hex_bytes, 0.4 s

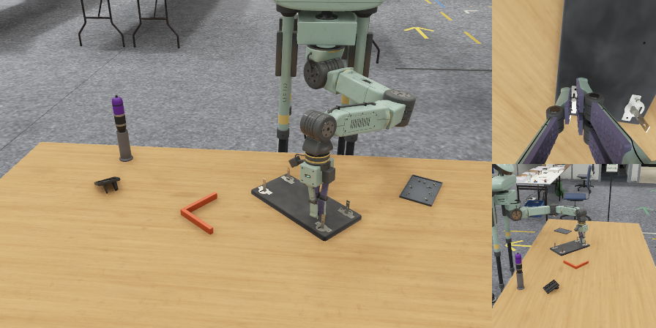R 184 732 1023, 3 100 -8, 67 4 74, 6. Base. Camera 788, 0 50 87, 100 1 0

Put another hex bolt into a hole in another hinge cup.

7F28058347E87F1802FFF800800800
